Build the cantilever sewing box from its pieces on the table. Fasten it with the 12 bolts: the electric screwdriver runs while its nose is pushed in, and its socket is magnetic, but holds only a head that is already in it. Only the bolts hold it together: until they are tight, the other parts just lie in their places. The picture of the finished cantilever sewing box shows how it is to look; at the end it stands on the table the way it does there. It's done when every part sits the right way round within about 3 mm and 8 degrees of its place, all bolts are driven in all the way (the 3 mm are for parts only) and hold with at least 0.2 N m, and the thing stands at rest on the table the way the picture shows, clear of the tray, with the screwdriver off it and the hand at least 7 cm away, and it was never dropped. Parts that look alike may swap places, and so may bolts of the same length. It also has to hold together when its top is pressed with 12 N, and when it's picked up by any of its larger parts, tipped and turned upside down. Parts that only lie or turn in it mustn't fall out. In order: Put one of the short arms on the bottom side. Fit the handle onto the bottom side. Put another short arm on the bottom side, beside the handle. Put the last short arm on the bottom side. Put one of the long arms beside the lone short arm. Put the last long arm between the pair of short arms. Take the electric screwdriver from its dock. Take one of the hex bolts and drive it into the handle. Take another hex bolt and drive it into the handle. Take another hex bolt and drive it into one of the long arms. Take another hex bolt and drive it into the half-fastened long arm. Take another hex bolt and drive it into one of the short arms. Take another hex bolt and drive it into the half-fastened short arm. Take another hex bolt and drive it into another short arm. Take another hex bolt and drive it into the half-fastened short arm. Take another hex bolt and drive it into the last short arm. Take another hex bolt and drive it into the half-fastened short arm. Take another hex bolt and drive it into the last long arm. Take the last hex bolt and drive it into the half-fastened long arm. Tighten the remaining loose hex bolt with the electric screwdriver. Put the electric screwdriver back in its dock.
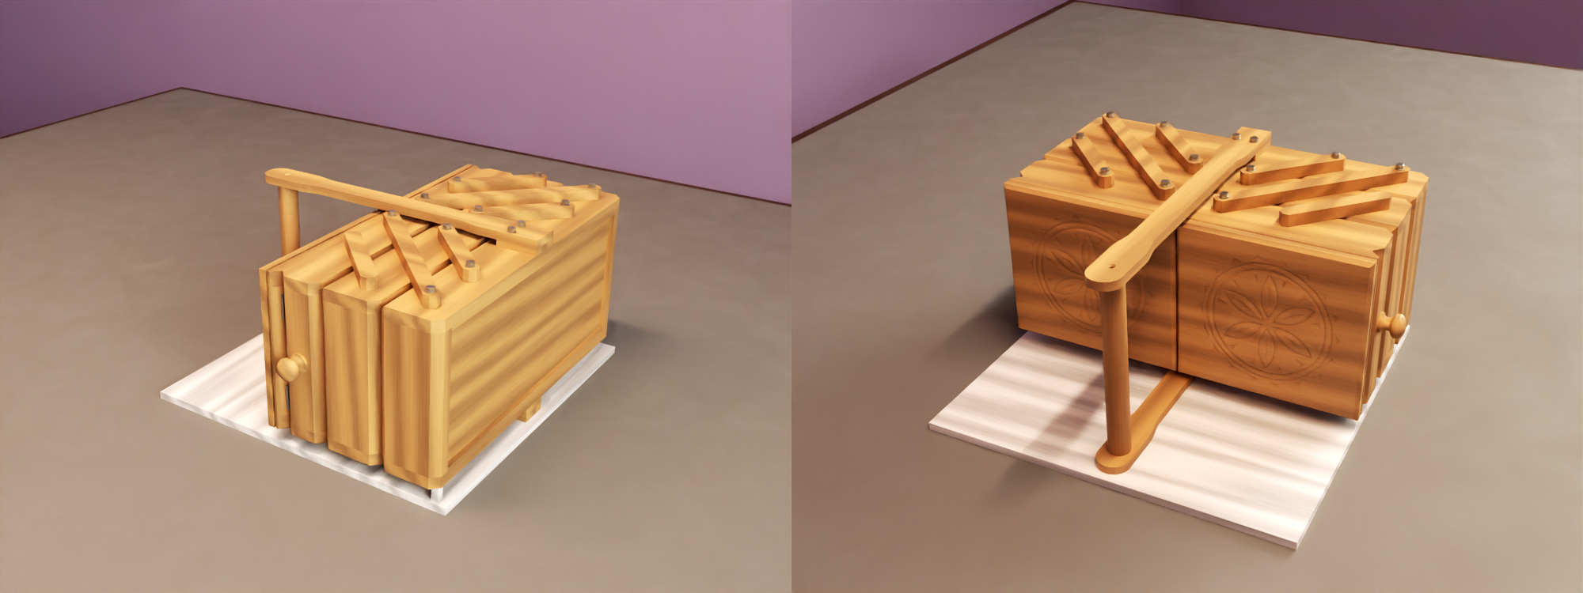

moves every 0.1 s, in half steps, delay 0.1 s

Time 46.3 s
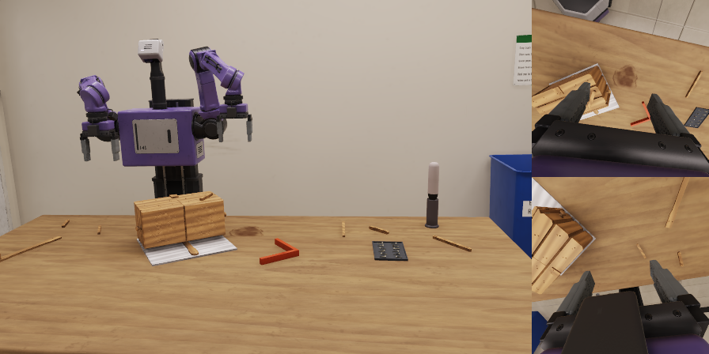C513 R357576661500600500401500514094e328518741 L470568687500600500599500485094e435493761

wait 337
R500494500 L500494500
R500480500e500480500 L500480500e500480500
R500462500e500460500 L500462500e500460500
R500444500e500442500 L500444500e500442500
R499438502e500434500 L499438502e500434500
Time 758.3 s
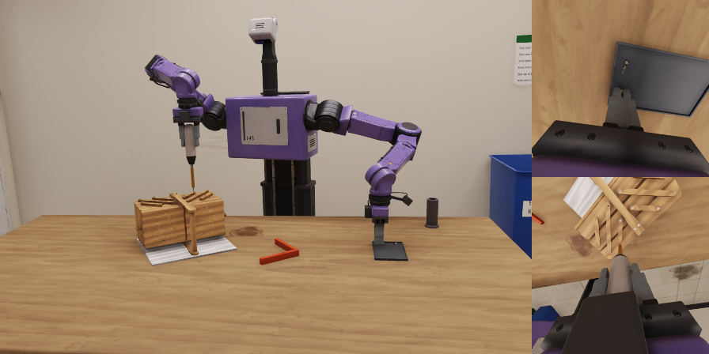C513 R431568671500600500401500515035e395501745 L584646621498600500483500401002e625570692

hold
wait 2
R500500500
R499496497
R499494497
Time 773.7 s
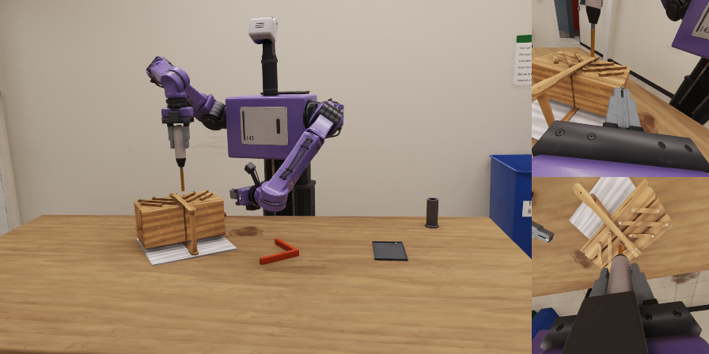C513 R425567654500600500401500514035e398503733 L469602633442516580581500559002e546546641

R500498500
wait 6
R501498503
R502500505
R502504508
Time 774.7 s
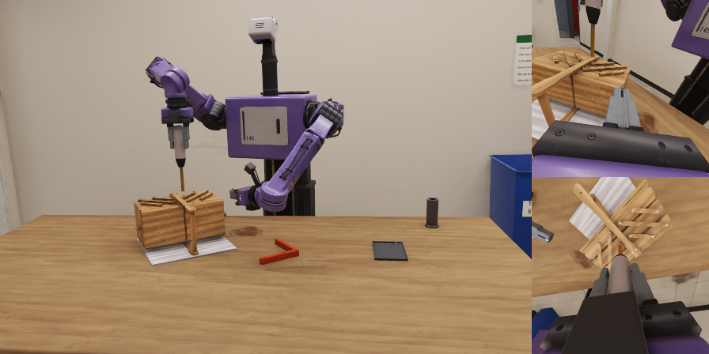C513 R425567654500600500401500514035e398503733 L469602632442515580581500559002e546546641

R502508508
R502510505
R501512503
R501512503
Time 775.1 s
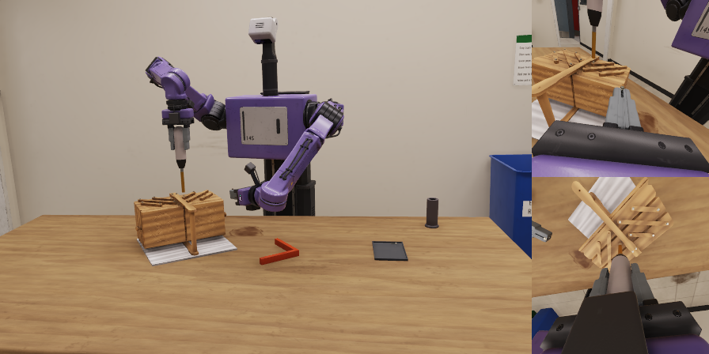C513 R425568655500600500401500514035e398503734 L469602633442515580581500559002e546546641

R501512503
R502510501
R502508501
hold
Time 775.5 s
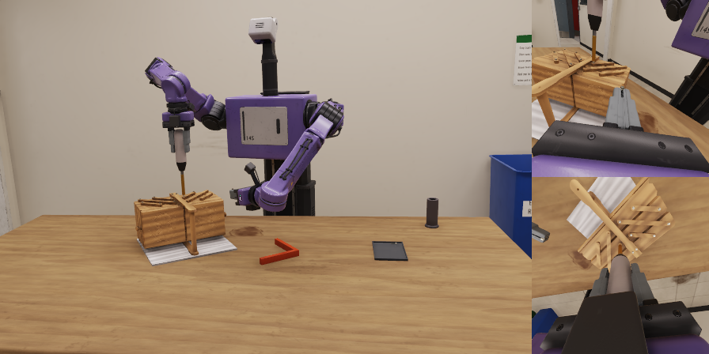C513 R425571655500600500401500514035e397504733 L469602633442515580581500559002e546546641

hold
hold
hold
hold
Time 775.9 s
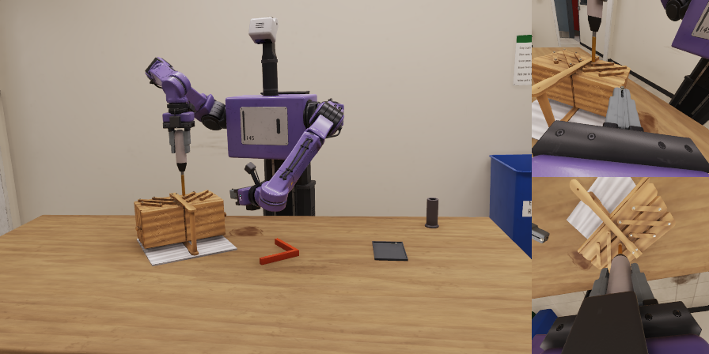C513 R425571655500600500401500514035e397504733 L469602633442515580581501559002e546546641

hold
hold
hold
R500504500
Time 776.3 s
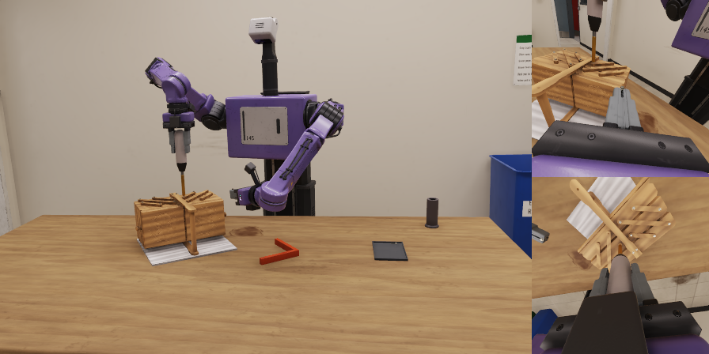C513 R425571655500600500401500514035e397504733 L469602633442515580581500559002e546546641

R500506500
R500512500
R500512500
R500512500
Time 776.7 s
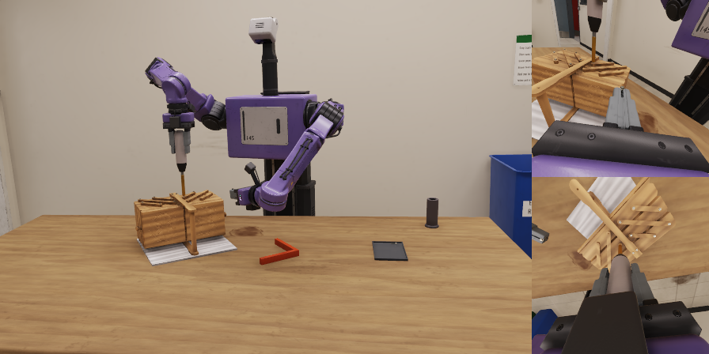C513 R425571655500600499401500514035e397504733 L469602633442515580581501559002e546546641

R500510500
hold
hold
R500506500
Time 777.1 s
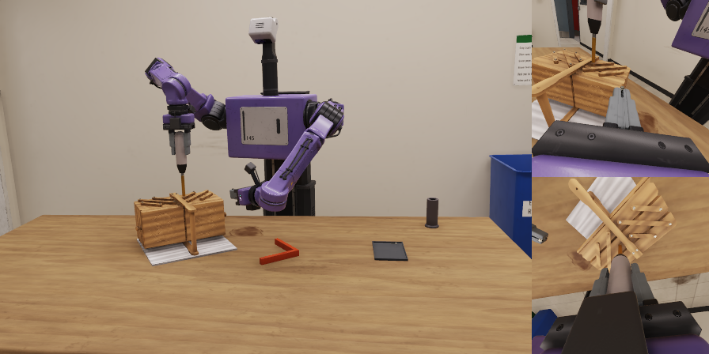C513 R425572655500600500401500514035e397504733 L469602633442515580581501559002e546546641

hold
hold
hold
R500508500
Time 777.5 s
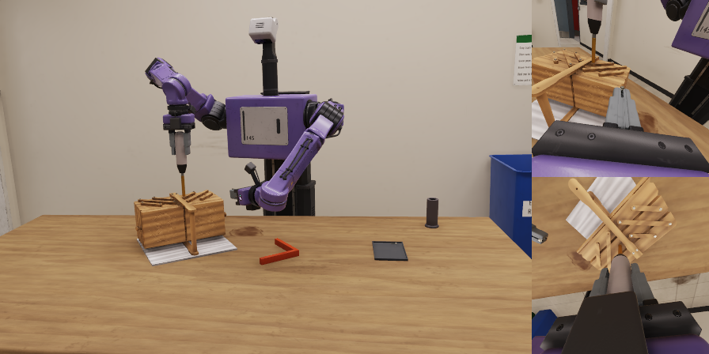C513 R426572655500600500401500514035e397504733 L469602633442515580581501559002e546546641

hold
hold
hold
hold
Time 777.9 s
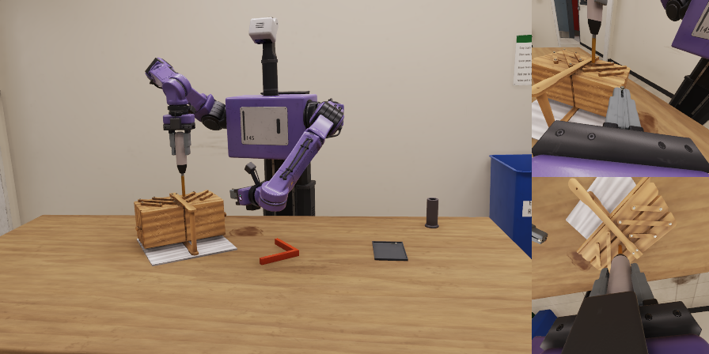C513 R425572655500600500401500514035e397504733 L469602633442515580581501559002e546546641

R500506500
hold
hold
hold
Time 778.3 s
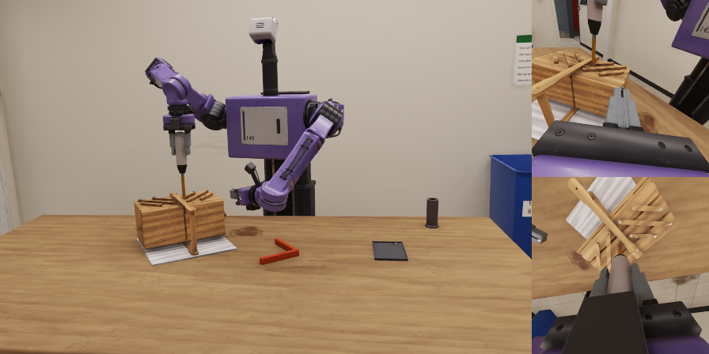C513 R425572655500600499401500514035e397504733 L469602633442515580581501559002e546546641

hold
R500506500
R500508500
hold
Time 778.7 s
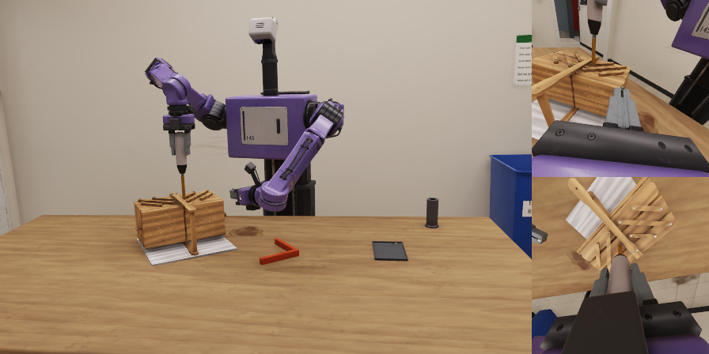C513 R425573655500600500401500514035e397504733 L469602633442515580581501559002e546546641

hold
hold
hold
hold
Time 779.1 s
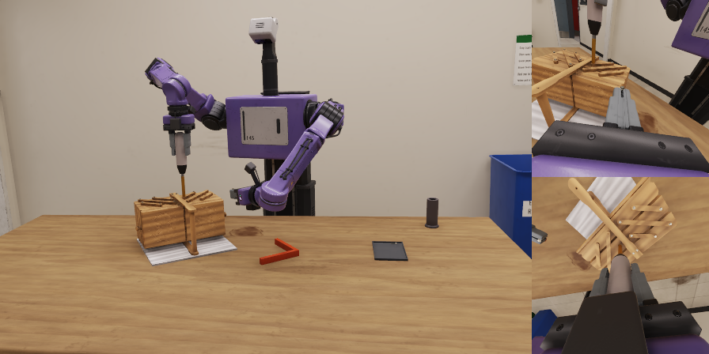C513 R426573655500600500401500514035e397504733 L469602633442515580581501559002e546546641

hold
hold
hold
hold
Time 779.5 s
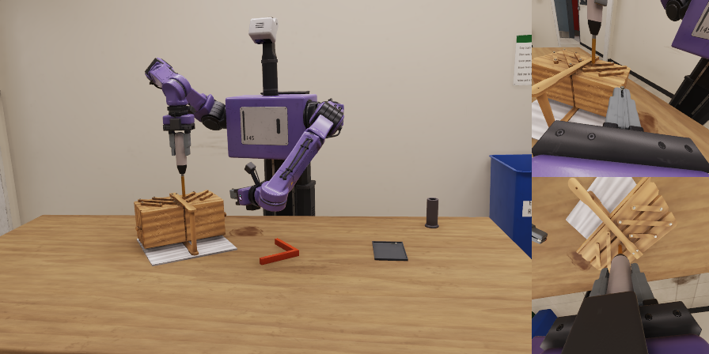C513 R425573655500600499401500514035e397504733 L469602633442515580581501559002e546546641

hold
hold
hold
hold
hold
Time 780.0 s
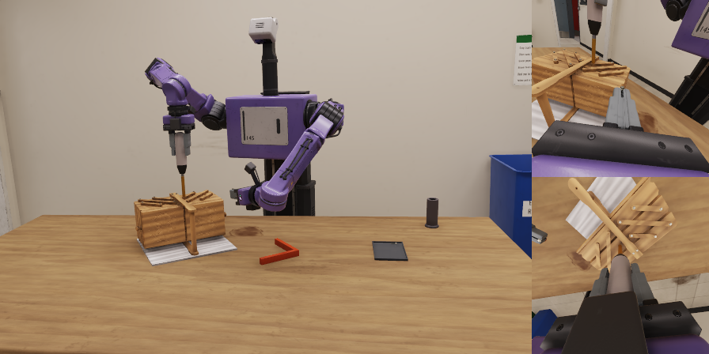C513 R425573655500600499401500514035e397504733 L469602633442515580581501559002e546546641

hold
hold
hold
hold
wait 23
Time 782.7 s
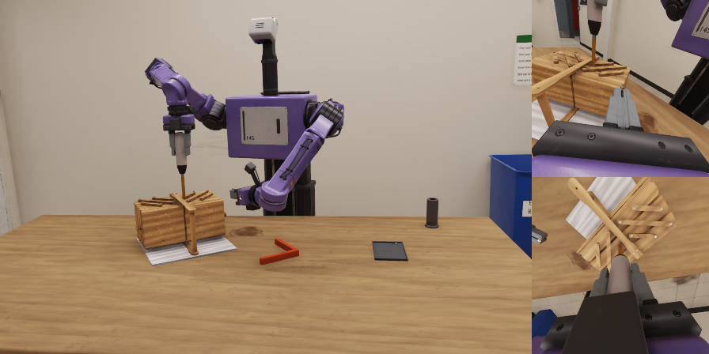C513 R425573655500600499401500514035e397504733 L469602633442515580581501559002e546546641

hold
hold
hold
hold
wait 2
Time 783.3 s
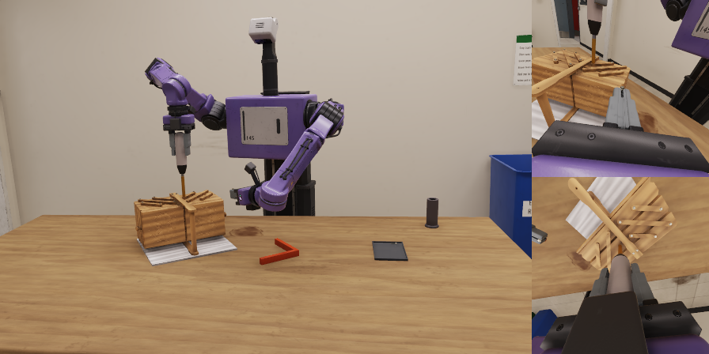C513 R425573655500600499401500514035e397504733 L469602633442515580581501559002e546546641

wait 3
R500500500
R500488500
R500476500
R500466500
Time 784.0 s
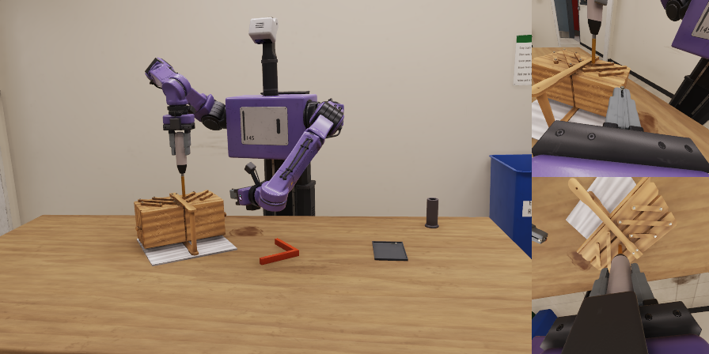C513 R425572655500600500401500514035e398504733 L469602633442515580581500559002e546546641

R504446497
R512422495e520480502
R527414488
R545420477
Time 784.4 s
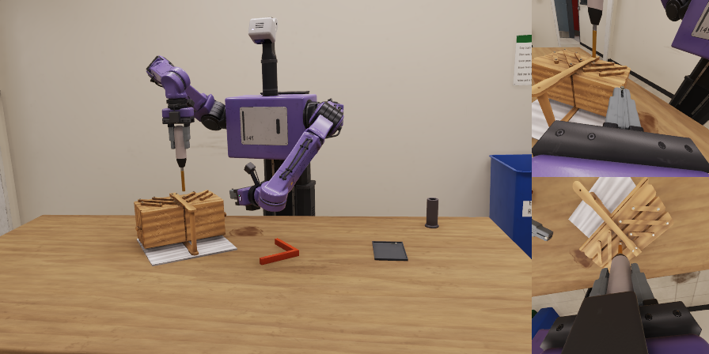C513 R426563654500600500401500514035e400501734 L469602633442515580581500559002e546546641

R568442464
R588466452
R603484445e571494434
R611492440
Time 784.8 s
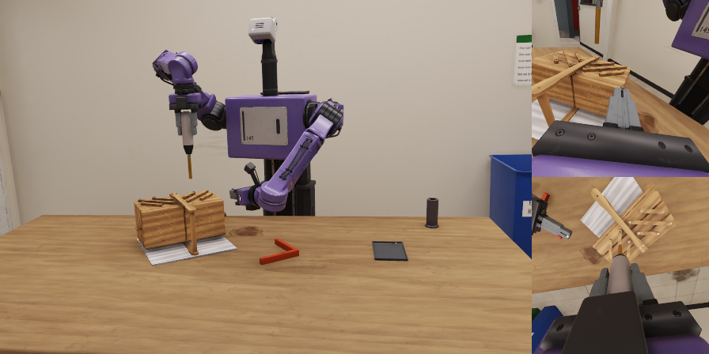C513 R435555649500600500401500514035e407498729 L468602633442516580581500559002e546546641

R613496439
R616498438
R612502441e588524432
R606504444
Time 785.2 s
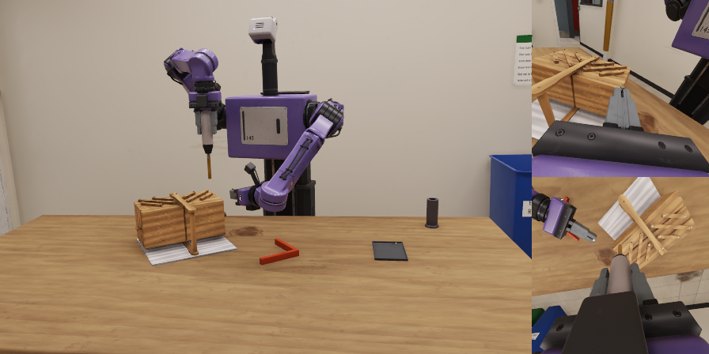C513 R455554638500600500401500514035e424499715 L469602632442515580581500559002e546546641

R584508455
R556510469
R529510484
hold
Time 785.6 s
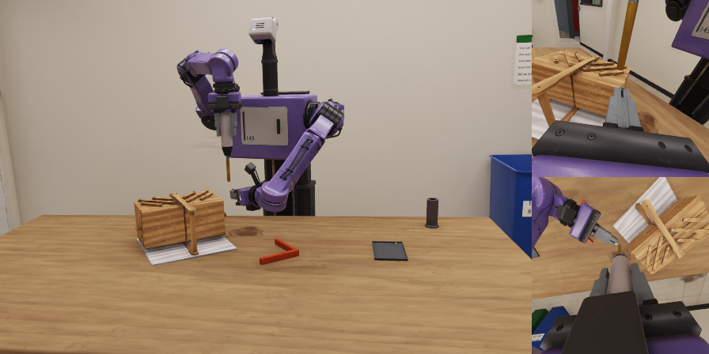C513 R467555632500600500401500514035e433503709 L469602632442515580581500559002e546546641

hold
hold
hold
hold
hold
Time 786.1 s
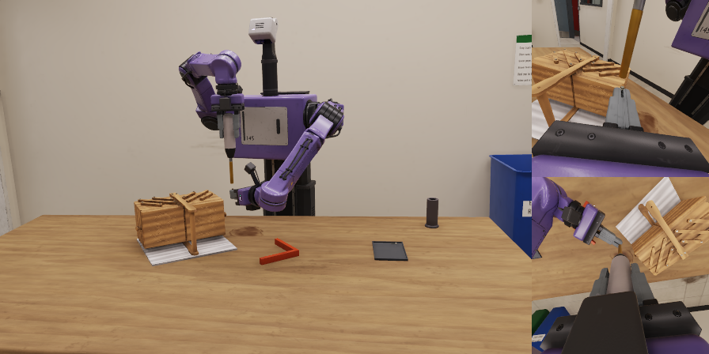C513 R469557631500600500401500514035e434504708 L469602632442515580581500559002e546546641

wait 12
R503500504
R502504508
R501508510
R501510507
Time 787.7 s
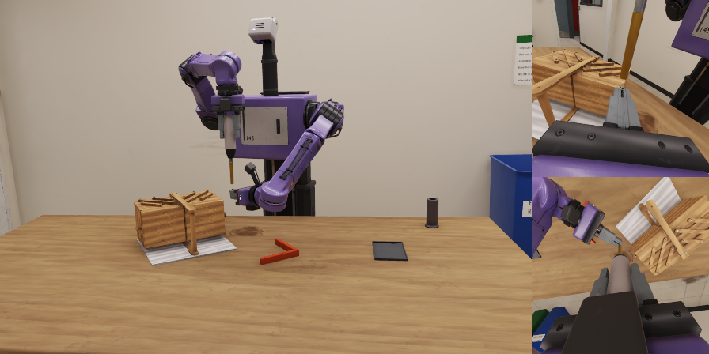C513 R469557631500600500401500514035e434503708 L469602632442515580581500559002e546546641

R500512504
R501512503
R502514501
R502512501
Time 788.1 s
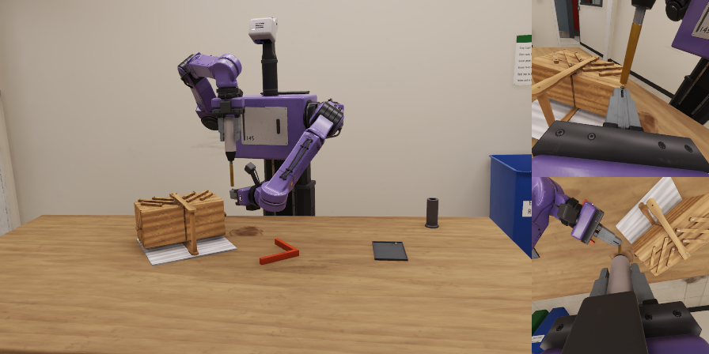C513 R469559632500600500401500514035e433503708 L469602632442515580581500559002e546546641

R499510502
R499504502
hold
hold
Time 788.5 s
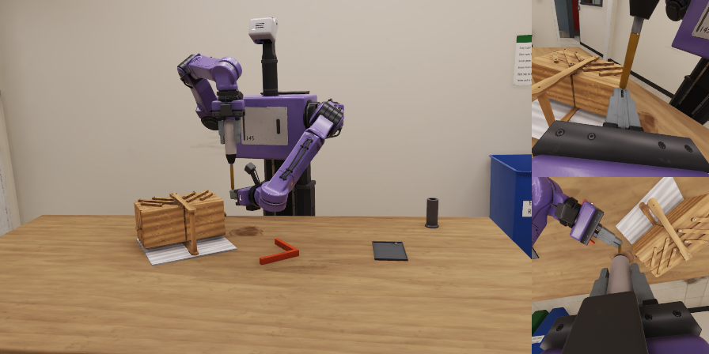C513 R469561632500600500401500514035e433503708 L469603632442516580581500559002e546546641

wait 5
R500504500
R500510500
R500512500
hold
hold
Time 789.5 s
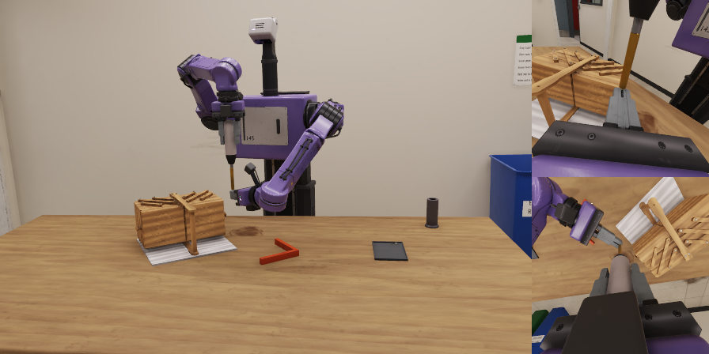C513 R469562632500600500401500514035e433504708 L469603632442516580581500559002e546546641

hold
R501498503
R501492503
hold
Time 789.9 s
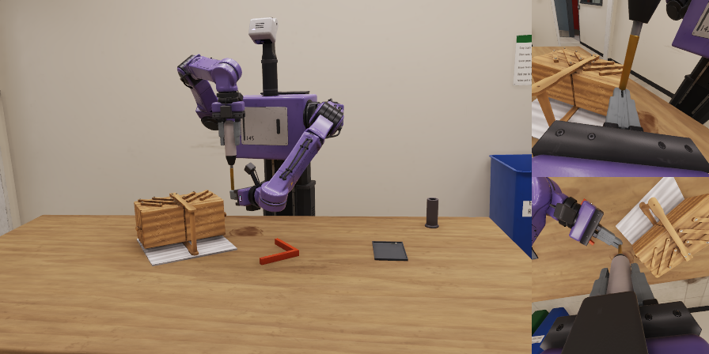C513 R469562632500600500401500514035e433504708 L469603632442516580581500559001e546546641

hold
R500496500
hold
hold
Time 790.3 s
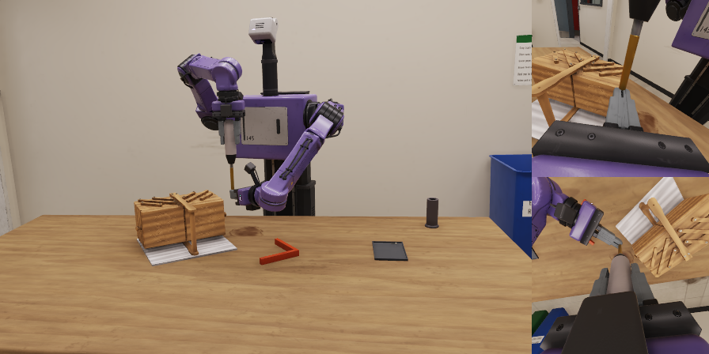C513 R469562632500600500401500514035e433503708 L469602632442516580581501559001e546546641

hold
hold
hold
hold
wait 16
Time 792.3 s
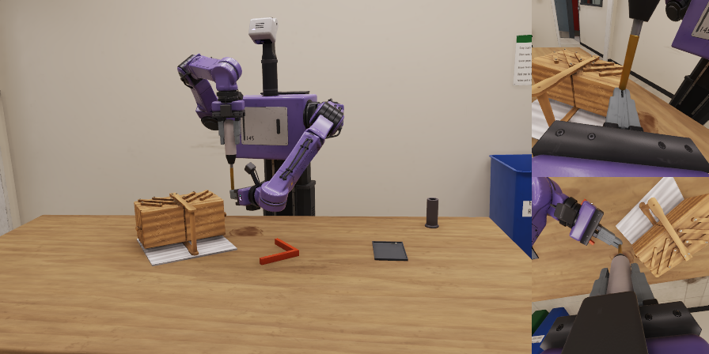C513 R469562632500600500401500514035e433504708 L469602632442515580581500559001e546546641

hold
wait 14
L499500502500500500514
L499500502500500500513
hold
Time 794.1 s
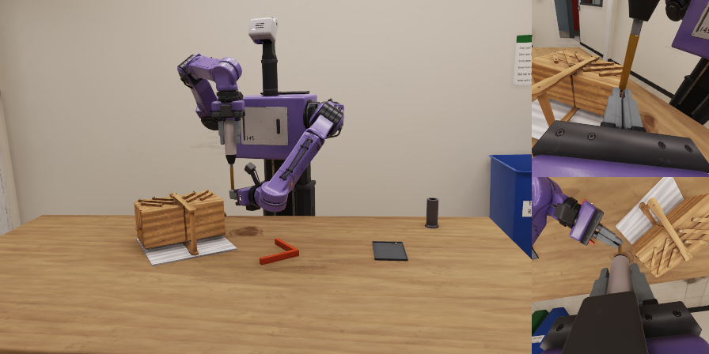C513 R469562632500600500401500514035e433504708 L469603633442515580581500559014e546546641

hold
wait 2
R499496502 L503498499
R496490503 L510496490
R487482507 L521496478497502501500
